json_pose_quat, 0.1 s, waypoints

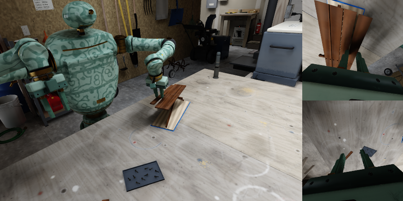R 459 -298 283, 25 3 -97, -18 98 -1, 46. L 461 206 142, -9 24 -97, -94 -34 1, 23. Base. Camera 1087 -420 601, -65 58 -48, 69 72 -6
{"right": {"position": [0.459, -0.298, 0.283], "rotation": [0.125, -0.089, 0.988, 0.004], "gripper": 0.046}, "left": {"position": [0.461, 0.206, 0.142], "rotation": [0.072, -0.813, 0.568, 0.107], "gripper": 0.023}, "base": [0.000, 0.000, 0.000]}

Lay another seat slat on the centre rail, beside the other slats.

{"right": {"position": [0.460, -0.298, 0.282]}, "left": {"position": [0.461, 0.206, 0.139], "gripper": 0.013}}
